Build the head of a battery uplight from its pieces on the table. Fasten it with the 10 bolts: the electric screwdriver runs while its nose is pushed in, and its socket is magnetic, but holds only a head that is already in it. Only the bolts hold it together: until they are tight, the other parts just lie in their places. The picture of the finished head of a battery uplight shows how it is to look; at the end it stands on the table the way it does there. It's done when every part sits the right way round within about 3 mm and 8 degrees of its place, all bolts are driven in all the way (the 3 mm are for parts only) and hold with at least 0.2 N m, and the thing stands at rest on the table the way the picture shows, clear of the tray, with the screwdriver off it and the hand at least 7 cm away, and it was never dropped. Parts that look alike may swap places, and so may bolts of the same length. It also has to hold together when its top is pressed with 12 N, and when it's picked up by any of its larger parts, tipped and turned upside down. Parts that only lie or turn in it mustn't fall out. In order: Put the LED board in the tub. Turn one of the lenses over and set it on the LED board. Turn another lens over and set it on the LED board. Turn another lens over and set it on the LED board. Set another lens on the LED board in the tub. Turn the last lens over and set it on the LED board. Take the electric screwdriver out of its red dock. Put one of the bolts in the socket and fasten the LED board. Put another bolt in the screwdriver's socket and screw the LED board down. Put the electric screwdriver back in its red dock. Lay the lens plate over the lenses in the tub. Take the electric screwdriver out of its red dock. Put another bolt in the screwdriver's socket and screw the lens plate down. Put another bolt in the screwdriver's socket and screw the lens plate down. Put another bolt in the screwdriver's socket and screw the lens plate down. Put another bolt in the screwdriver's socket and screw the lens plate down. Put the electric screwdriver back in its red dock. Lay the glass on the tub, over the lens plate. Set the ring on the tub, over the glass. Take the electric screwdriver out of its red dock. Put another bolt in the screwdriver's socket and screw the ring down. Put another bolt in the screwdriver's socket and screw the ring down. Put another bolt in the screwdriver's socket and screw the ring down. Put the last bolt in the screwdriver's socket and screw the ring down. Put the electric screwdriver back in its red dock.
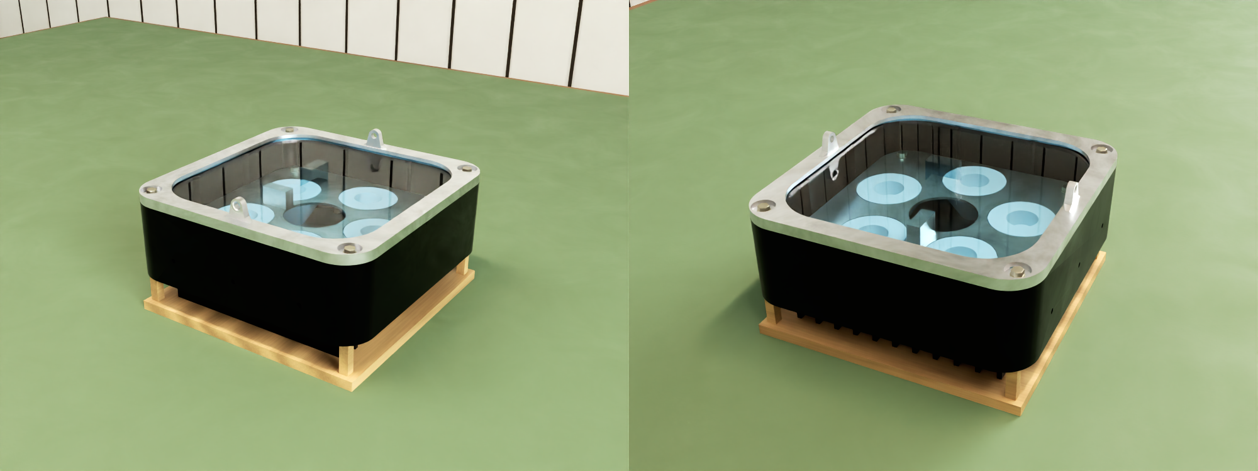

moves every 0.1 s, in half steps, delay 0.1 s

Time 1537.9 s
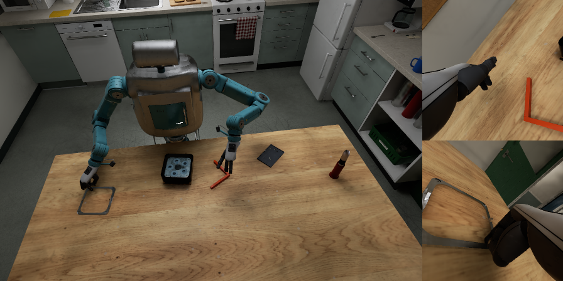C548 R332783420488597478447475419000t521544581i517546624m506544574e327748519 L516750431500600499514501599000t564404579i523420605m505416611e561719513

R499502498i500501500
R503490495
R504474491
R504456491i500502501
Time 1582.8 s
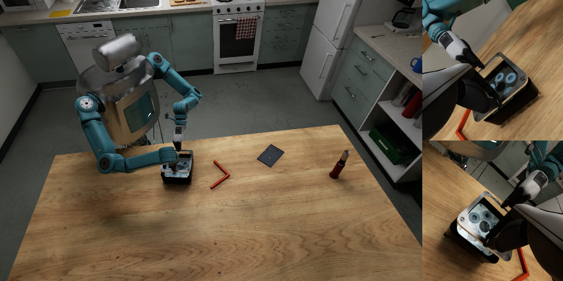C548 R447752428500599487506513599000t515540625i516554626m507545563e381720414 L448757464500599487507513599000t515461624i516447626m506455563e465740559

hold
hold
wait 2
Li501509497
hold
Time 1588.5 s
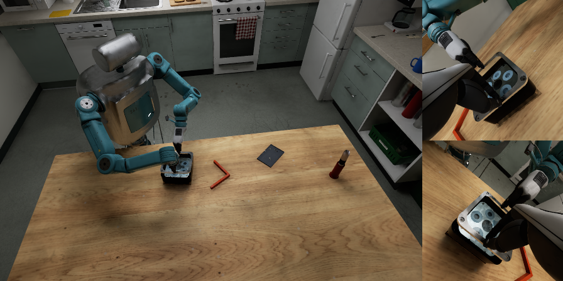C548 R446756429500599484506516599000t515540625i516553626m507545563e380721414 L448761465500599484507516599000t515461624i516447626m506455563e463742562

hold
hold
Rt501510497
hold
hold
hold
hold
hold
hold
hold
hold
Lt501491497
hold
hold
hold
hold
hold
hold
hold
hold
hold
hold
hold
Rt502511496
hold
hold
hold
Rt501510497
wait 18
Ri502490496
hold
hold
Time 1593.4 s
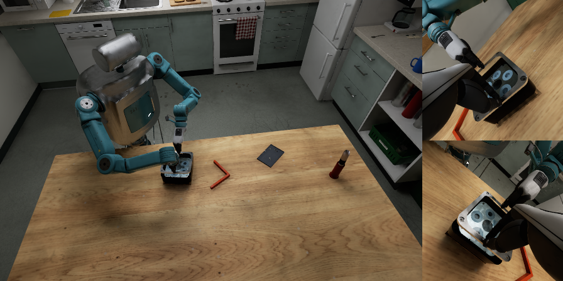C548 R446756429500599484506516599000t515539625i517553626m507545563e380721414 L448761465500599484507516599000t515461624i516447626m506455563e463742562

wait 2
R502502500 L500502502
R502504499 L500504500500498502500
R501504496 L501504496
R500502494i501489496 L500502492
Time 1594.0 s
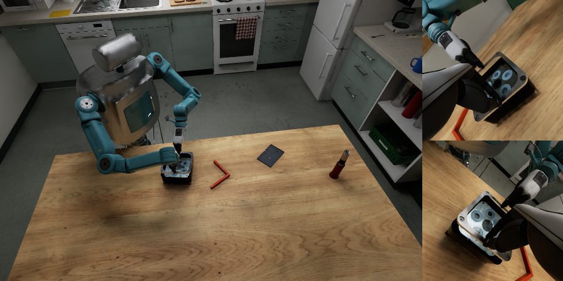C548 R447756429500599484506516599000t516540625i517554626m507545563e381721414 L448762465500599484506516599000t515461624i516447626m506455563e463742563

R500502492502500500500 L498500491502502500500
R500504492504500501500 L498500493504502499500
R502508492506500500500 L500500494506500500500
R500510494508500500500 L501500494508498500500
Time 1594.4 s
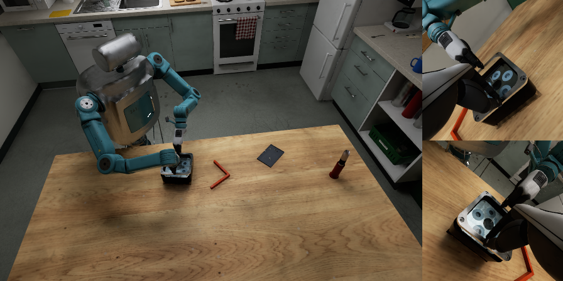C548 R447757427500599486506514599000t515540625i516554626m507545563e381721414 L448762463500599486507514599000t515461624i516447626m506455563e463742561

R500512494510500501500 L501500496510500501500
R500512494508500500500 L499500496508500500500
R499512496508500500500 L501500496509500498500
R499510496508500500500 L499500496509500498500
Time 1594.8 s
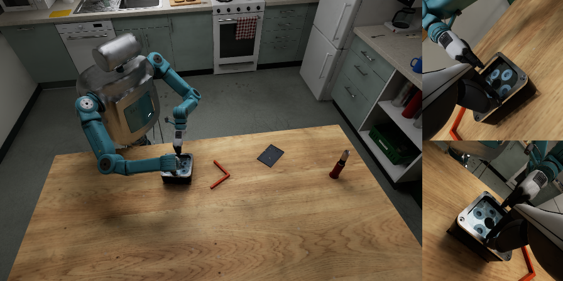C548 R447760426500600492506508600000t515540625i516554626m507545563e381722415 L448762463500600492506508600000t515461624i516447626m506455563e463740557

R500510494506500500500 L499500496506500500500
R501506496504500499500 L501500496504500501500
R500504498 L500500498504500501500
hold
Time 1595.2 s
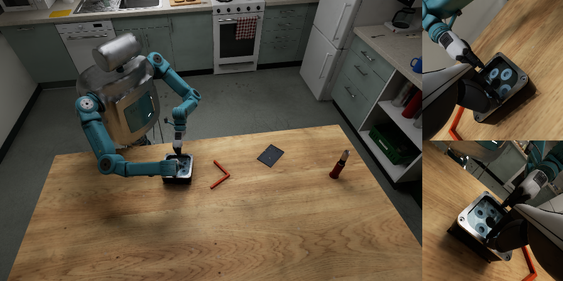C548 R447762426500600498506502600000t515540625i516554626m507545563e381723415 L448762462500600497506503600000t515461624i516447626m506455563e464739554

R500500502 L500500502
R499498504 L499500504
R499498504 L500500506
hold
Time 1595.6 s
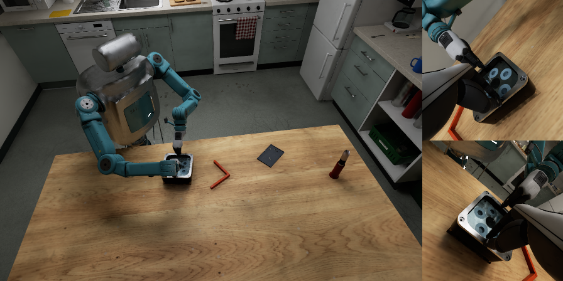C548 R447762426500600498506502600000t515540625i516554626m507545563e380723415 L448762462500600498506502600000t515461624i516447626m506455563e464739553

R500500502
L500500502
hold
R502500500
hold
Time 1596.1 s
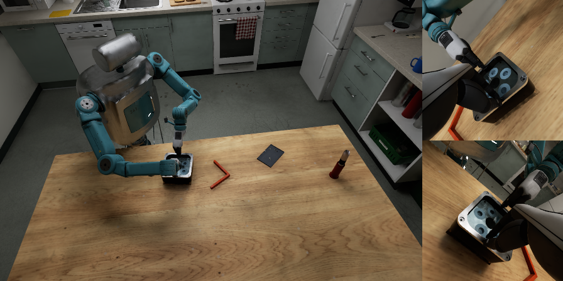C548 R446762426500600498506502600000t515540625i516554626m507545563e380723415 L448762463500600498506502600000t515460624i516446626m506455563e464739554

R500500500
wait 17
Rt501510496
hold
hold
Rt501510497
hold
hold
hold
hold
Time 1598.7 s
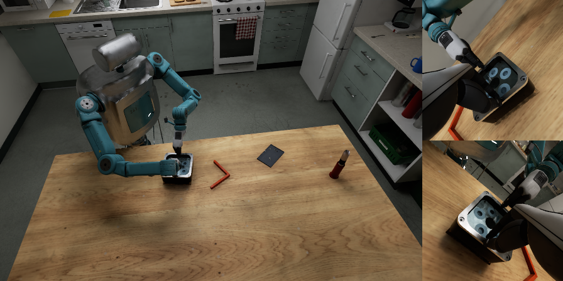C548 R447762426500600498506502600000t515540625i516554626m507545563e380723415 L448762463500600498506502600000t515461624i516446626m506455563e464739554

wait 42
Rt500507498i501492497 Lt500494498i501507498
Rt500502499i500498499 Lt500498499i500502499
Rt500499500i500501500 Lt500501500i500499500
Rt500499500i500501500 Lt500501500i500499500
Rt500498500i500502500 Lt500502500i500498500
Rt500498500 Lt500503500i500498500
Rt500494500i499506500m500500502 Lt500506500i499494499m500500502
Rt500495500i499505500m500499505 Lt500504500m500502504
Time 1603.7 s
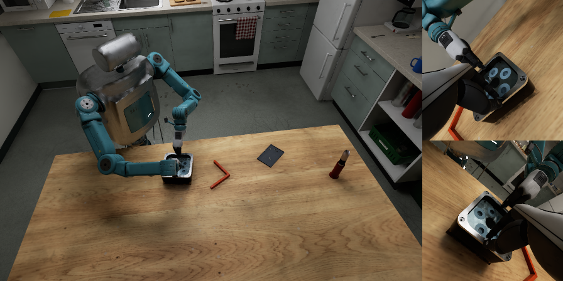C548 R447762426500600498506502600000t515537625i516556626m507545563e380723415 L448762463500600498506502600000t515463624i516444626m506455563e464739554

Rm500497506 Li499496500m500503505
Rm500500505 Lm500500505
Rm500501504 Lm500500504
Rm499501504 Li500501500
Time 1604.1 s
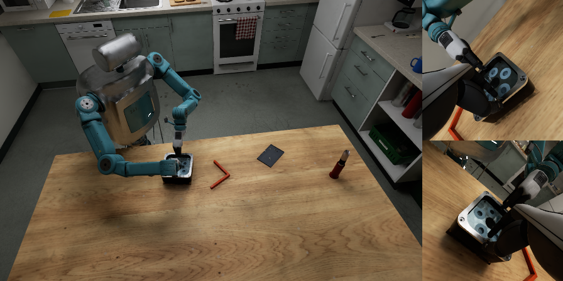C548 R447762426500600498506502600005t515533625i515561626m507543569e380723415 L448762463500600498506502600004t515467624i515438626m507457568e464739554

Rm499500502 Lm500500502
Rm500500502 Lm500500502
Rm500500502 Lm500500502
Lm500500502
Lm500499502
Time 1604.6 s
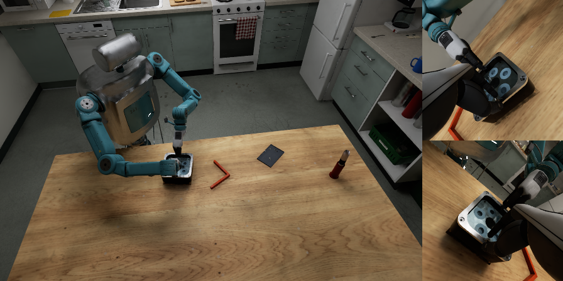C548 R447762426500600498506502600006t515532625i515561626m506544574e380723415 L448762463500600498506502600004t515467624i515439626m507457573e464739554

hold
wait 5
R500496500 L500496500
R500488500 L500488500
R500476500 L500478500
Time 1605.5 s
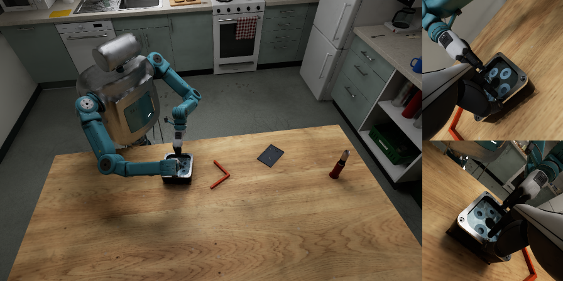C548 R447761426500600498506502600006t515532625i515561626m506544574e380723415 L448762463500600498506502600004t515467624i515439626m507456574e464739554

R500464500 L502466500
R500454500 L502454499
R499456498502500500500e502472486 L500454498
R498466500 L498466500
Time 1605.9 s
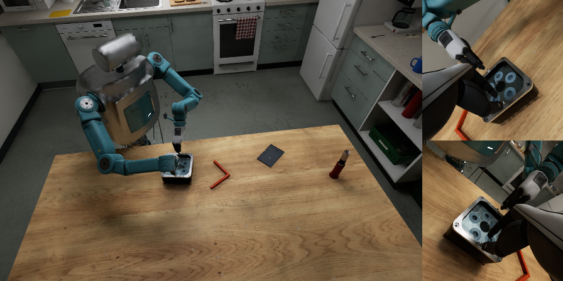C548 R447753426501600498506502600006t515532625i515561626m506544574e381720414 L448753463500600498506502600004t515467624i515439626m507456574e466736552

R500480500e498482491 L498480500
L500490500
R500498500
hold
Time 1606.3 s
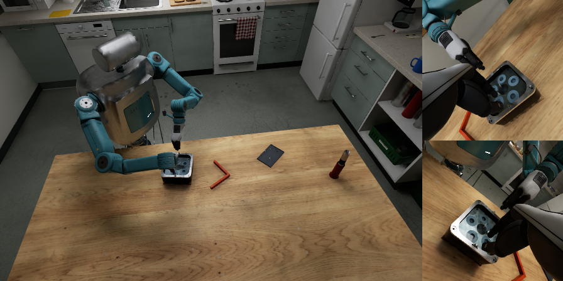C548 R446749426500600498506502600006t515532625i515561626m506544574e381716412 L448750463500600498506502600004t515467624i515439626m507456574e467734550

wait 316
Rt503501500i500500499m500500501
Rt523507498i501505497m500502507
Rt543526487i504512490m499508518
Rt546543472i506517484m498526530
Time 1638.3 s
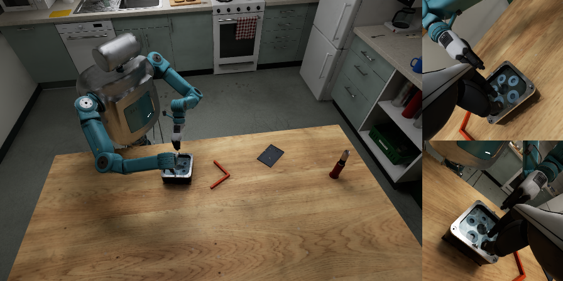C548 R446749426500600498506502600004t522534625i516562624m506544576e381716412 L448750463500600498506502600004t515467624i515439626m507456574e467734550

Rt526554459i505513486m499535527
Rt508541465i504509490m500529517
Rt498522480i502505495m501516506
Rt496508492m500507502
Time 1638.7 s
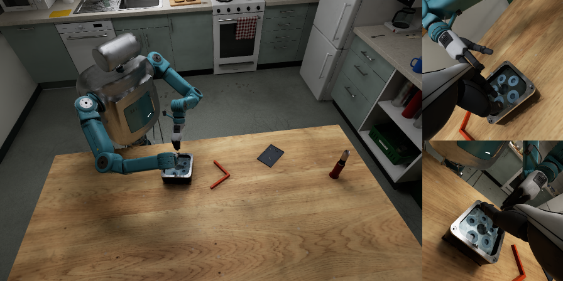C548 R446749426500600498506502600000t569588586i522578607m505577609e381716412 L448750463500600498506502600004t515467624i515439626m507456574e467734550

Rt497502498
Rt498501501
Rt499500501
Re506514510
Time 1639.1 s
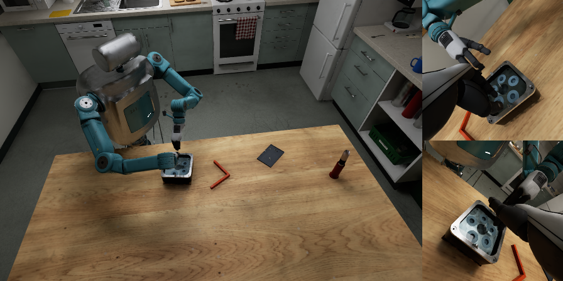C548 R446749426500600498506502600000t565596579i523580605m505584611e381716412 L448750463500600498506502600004t515467624i515439626m507456574e467734550

Re510526519
Re513528522
Re513524522
hold
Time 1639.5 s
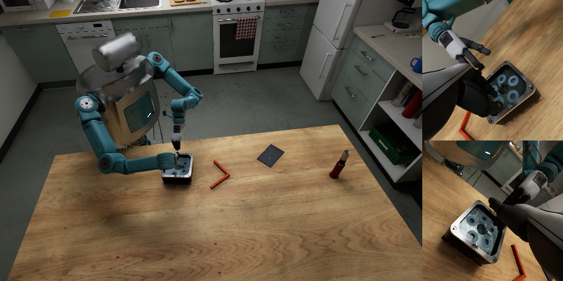C548 R446749426500600499506501600000t564596580i523580605m505584611e383720415 L448750463500600498506502600004t515467624i515439626m507456574e467734550

hold
hold
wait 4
B501501500
B503504499
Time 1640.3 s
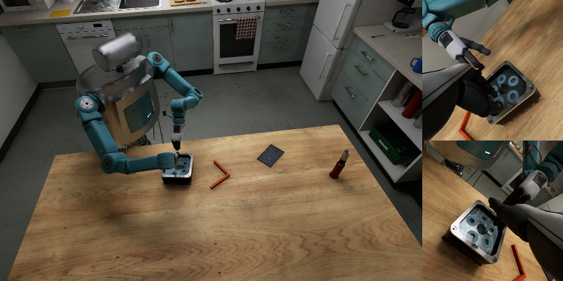C548 R446749426500600498506502600000t564596580i523580605m505584611e383722417 L448750463500600498506502600004t515467624i515439626m507456574e467734550

B506508497
R502500500 B509512496
B512516495
B515520493
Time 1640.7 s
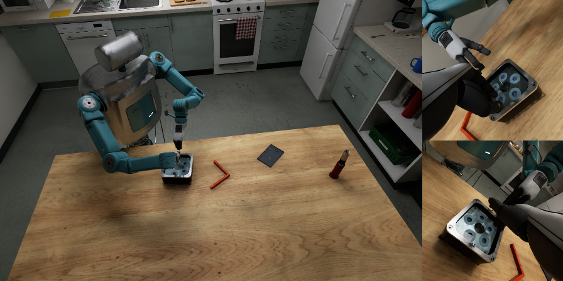C548 R449749427500600498507502600000t564596580i523580605m505584611e386722418 L451750464500600498507502600004t515467624i515439626m507456574e470734551

B517524492
B520527491
B523530490
B526534488
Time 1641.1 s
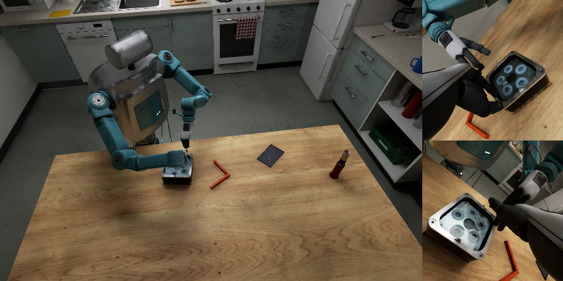C548 R459749430500600498509502600000t564596580i523580605m505584611e396722422 L462750466500600498509502600004t515467624i515439626m507456574e483734553

B529537487
B531540486
B532543486
B534546485
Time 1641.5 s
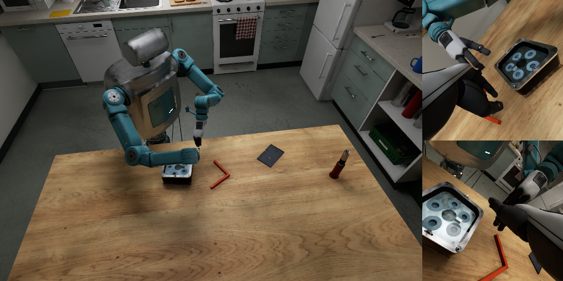C548 R474749433500600498513502599000t564596580i523580605m505584611e411722427 L478750469500600498513502599004t515467624i515439626m507456574e503734554

B536548484
B538550483
B540552482
B541553482
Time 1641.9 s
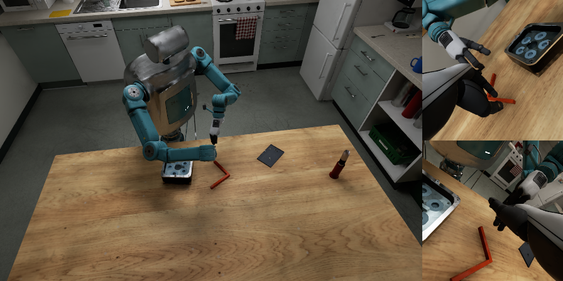C548 R494749436500600498518502598000t564596580i523580605m505584611e431722434 L500750472500600498518502598004t515467624i515439626m507456574e529734556

B542554481
B543556481
B544557481
B544557481
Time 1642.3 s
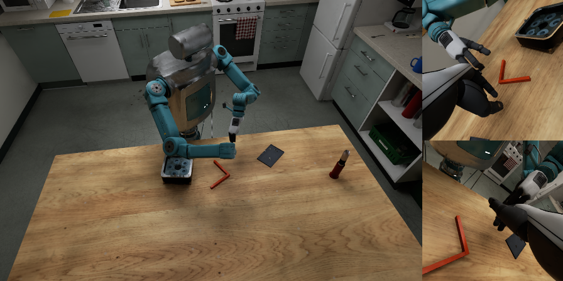C548 R518749438500600498524501597000t564596580i523580605m505584611e454722440 L526750474500600498524502597004t515467624i515439626m507456574e560734556

B544557480
B544557480
B543557481
B543556481
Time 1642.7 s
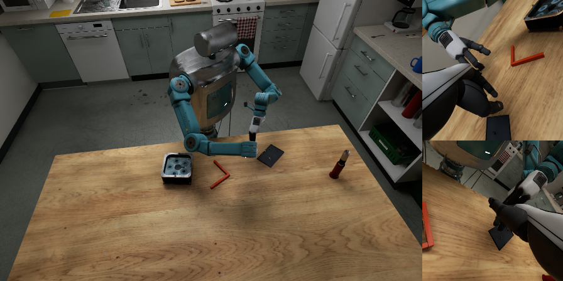C548 R542749439500600498530502595000t564596580i523580605m505584611e479722445 L553750474500600498530502595004t515467624i515439626m507456574e592734555

B542555481
B541554481
B540553482
B539551483
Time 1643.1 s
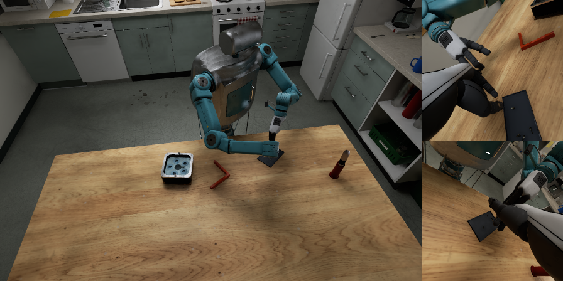C548 R566749439500600498536502593000t564596580i523580605m505584611e503722449 L578750473499600498535502593004t515467624i515439626m507456574e622734551

B538549484
B536547484
B534545485
B532542486
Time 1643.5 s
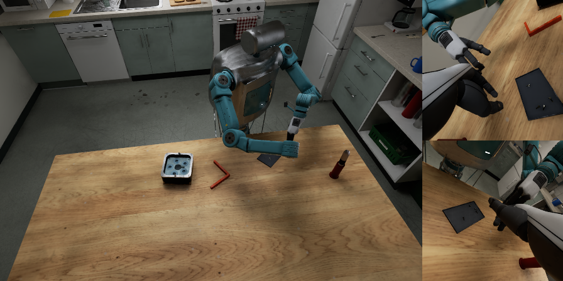C548 R587749438500600498540502591000t564596580i523580605m505584611e525722450 L602750471499600498540502592004t515467624i515439626m507456574e649734547

L500500500 B530539487
B527536487
B524533488
B522529490
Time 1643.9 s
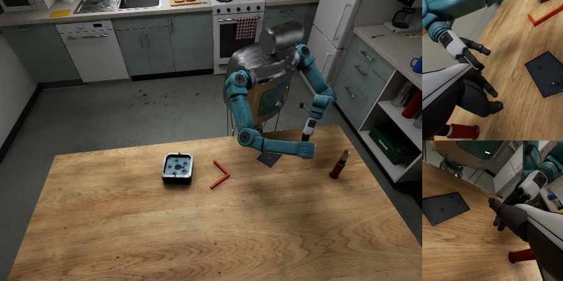C548 R604749436500600499544502590000t564596580i523580605m505584611e542722451 L620750469499600498544502590004t515467624i515439626m507456574e671734542

B520526492
B517522493
B513518494
B510514495
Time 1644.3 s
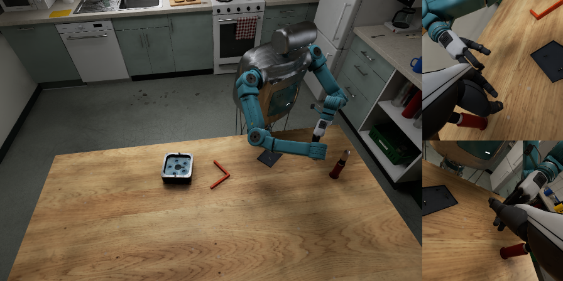C548 R616749434499600499547502588000t564596580i523580605m505584611e554722451 L632750466499600498547502588004t515467624i515439626m507456574e685734538

B508511496
B505507498
hold
hold
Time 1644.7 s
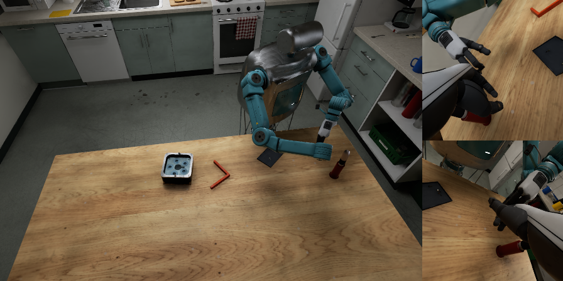C548 R620749433499600499548502588000t564596580i523580605m505584611e559722451 L637750465499600498548502588004t515467624i515439626m507456574e690734537

hold
hold
hold
hold
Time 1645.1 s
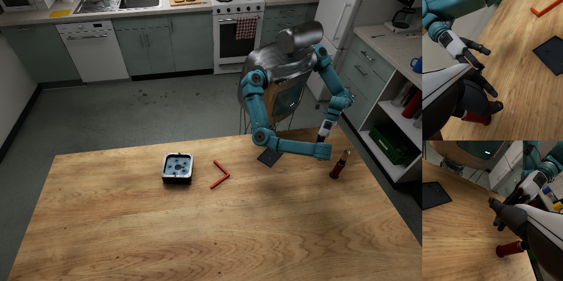C548 R620749433500600498548502588000t564596580i523580605m505584611e559722451 L637750466499600498548502588004t515467624i515439626m507456574e690734537

hold
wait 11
R502500499501504502500 L505500503500498500500
R509498498504510507500e501486494 L515500508500496500500
R519498499509522513500e507474489 L533500517500490500500
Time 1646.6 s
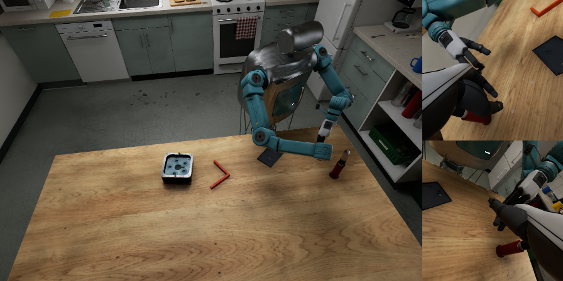C548 R620749433499600499549501587000t564596580i523580605m505584611e559722451 L637750466499600498547502588004t515467624i515439626m507456574e691734537

R528496495514534518500e516466487 L555500528500484500500
R534494494517542523500e523462489 L571502537500480500500
R534494494521546524500 L578502541500476500500
R535494492524548521500 L580498543502474500500
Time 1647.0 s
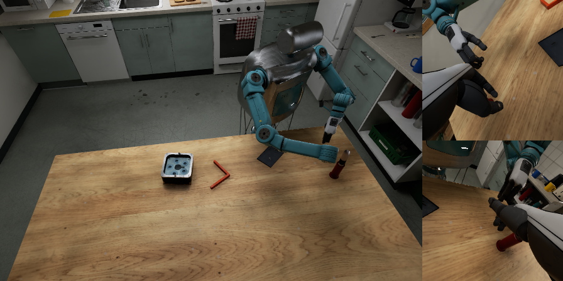C548 R625748433487599511567501574000t564596580i523580605m505584611e563715449 L648750471499600498537502593004t515467624i515439626m507456574e697735545

R535496492526548519500 L579500545502474500500
R535496491527548515500 L581502546500476498500
R535496492530548514500 L582502544500476498500
R533496492530548512500 L582500544502474500500
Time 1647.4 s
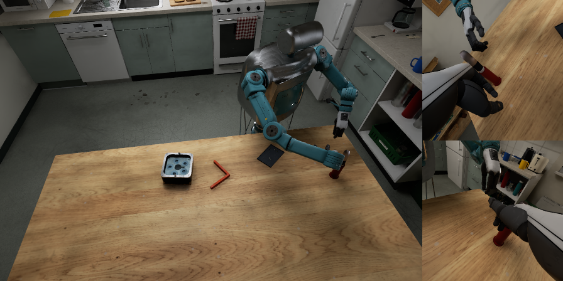C548 R632747432481591536589501545000t564596580i523580605m505584611e571711449 L666750481500600498519502598004t515467624i515439626m507456574e705735560

R529496491531548508500 L584502542502474500500
R529496491531548506500 L584502542500476500500
R529498493532546504500 L584502542500476498500
R528498495531546500500 L582502542502474499500
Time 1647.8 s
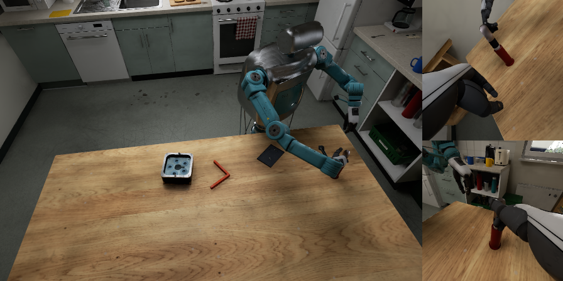C548 R639746432493578562599501511000t564596580i523580605m505584611e574711450 L684750490499600498500502600004t515467624i515439626m507456574e712732575

R526500494532548496500 L580502543502474500500
R526500494533548494500 L576502542500476500500
R528498497531548491500 L576502540500476500500
R528498497530548487500 L566502533500480500500
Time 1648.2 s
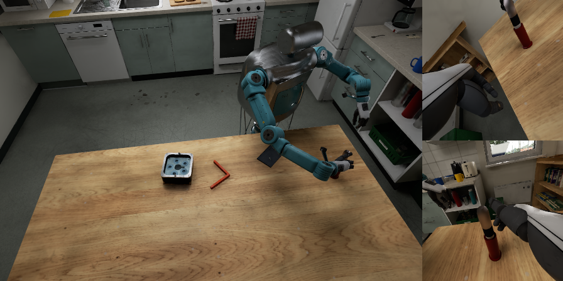C548 R647745431519561577597500476000t564596580i523580605m505584611e568720452 L702751499500600499481501598004t515467624i515439626m507456574e715727590

R526500496531548485500 L546502522500486498500
R523500498529548483500 L526500513500492498500
R527500501526548480500 L511500505
R528500503524546477500
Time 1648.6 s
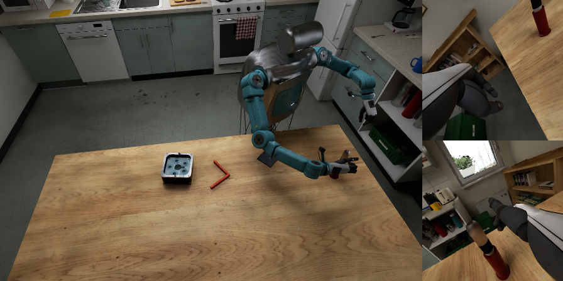C548 R654743430553539575582500443000t564596580i523580605m505584611e559734458 L713751504500600499470501595004t515467624i515439626m507456574e716723597

R528500505522546477500e477552550 L500500500
R526500511518540480500
R526502521513528483500
R525506533507516489500
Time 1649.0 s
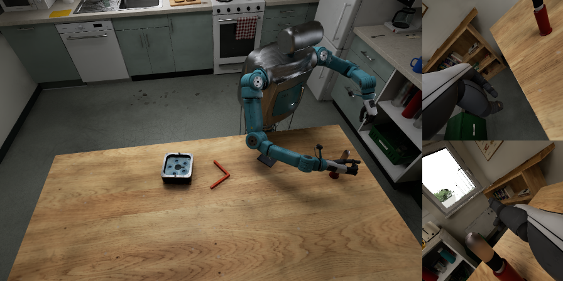C548 R661742431580518558559500419000t564596580i523580605m505584611e554745469 L713751504500600499470501595004t515467624i515439626m507456574e716722598

R523506545503508495500
R519504548
R512502542
R504502534i500494496m500494495
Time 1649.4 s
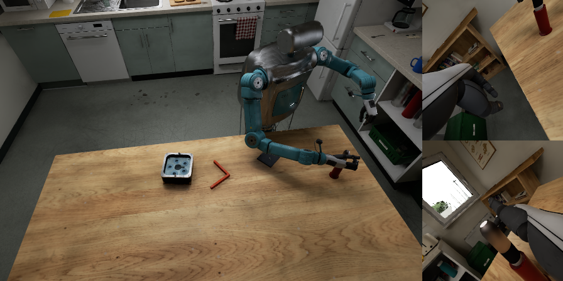C548 R666743439585511552552500415000t564596580i523580605m505584611e554750475 L713751504500600499470501595004t515467624i515439626m507456574e716722597

R495500528i500493495m500493495
R491500518t498501500i500494496m500493496
R493500511t497502500i500495497m500494497
Rt495502499i500494497m500493496
